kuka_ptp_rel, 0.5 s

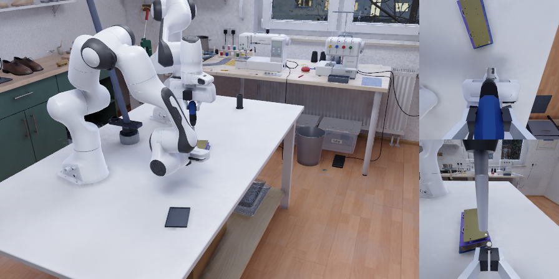R joints -18 28 22 143 88 71 11, 445 -140 864, 0 99 -16, 100 0 1, 3. L joints 44 13 8 109 -1 57 -38, 439 -117 1044, -1 -2 -100, 100 0 -1, 28. Camera 1159 -1452 1587, -40 82 -42, 90 42 -2

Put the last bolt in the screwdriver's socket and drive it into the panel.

R: PTP_REL {A1 0.54, A2 1.33, A3 0.75, A4 -0.29, A5 1.24, A6 0.41, A7 -0.89}
R: GRIP(6.0)
L: GRIP(0.0)
